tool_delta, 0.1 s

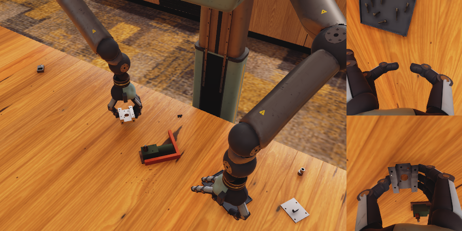R -185 859 926, 0 100 0, 96 0 26, 52, tips 0 -35 145, 23 35 147, 0 34 147, -23 35 147. L 152 818 480, -2 100 6, 71 5 -70, 22, tips 0 21 129, 23 -102 129, 0 -19 131, -23 -103 129. Base. Camera 1679, 0 69 73, 100 0 0

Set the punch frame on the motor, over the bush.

R498500499500500502485t500525493i500485497m500485497r500485497 L500500500t500501500i500500500m500500499r500500500 B500500500
